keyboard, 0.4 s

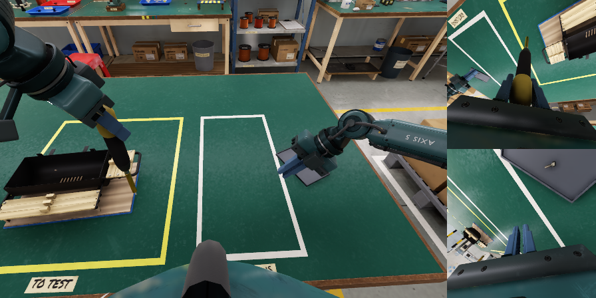R 168 465 374, -59 81 3, 74 55 -37, 8. L -195 248 298, 21 92 32, -83 0 56, 35. Base. Camera 532, 0 71 70, 100 0 0

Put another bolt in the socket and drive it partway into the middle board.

R> d25 f2 w26 k15 e29 l7 L> a74 w3 i1 q14 l1 x35
